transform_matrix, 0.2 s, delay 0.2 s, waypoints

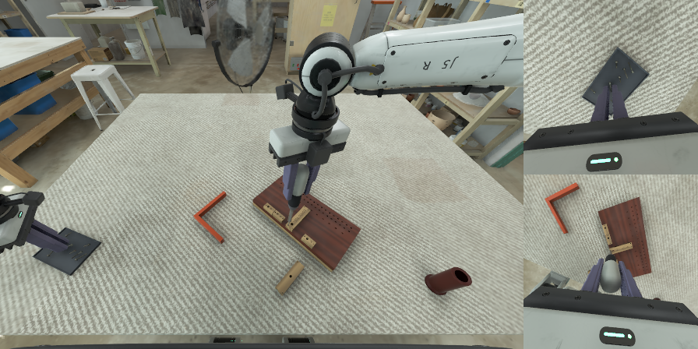R 407 -80 216, -1 0 -100, 34 -94 -1, 34. L 356 579 26, 0 0 -100, -89 -45 0, 8. Base. Head 0 48. Camera 149 0 557, 67 0 -74, 0 -100 0
right matrix: 0.939 0.344 -0.005 0.407 0.344 -0.939 0.005 -0.080 -0.003 -0.006 -1.000 0.216; gripper: 0.034
left matrix: 0.451 -0.892 -0.001 0.356 -0.892 -0.451 0.002 0.579 -0.002 0.000 -1.000 0.026; gripper: 0.008
base: 0.000 0.000 0.000
head: 0.000 0.837

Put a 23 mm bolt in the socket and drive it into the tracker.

right matrix: 0.939 0.344 -0.005 0.407 0.344 -0.939 0.011 -0.079 -0.001 -0.012 -1.000 0.212; gripper: 0.000
left matrix: 0.451 -0.892 0.000 0.356 -0.892 -0.451 0.002 0.579 -0.001 -0.001 -1.000 0.014; gripper: 0.009
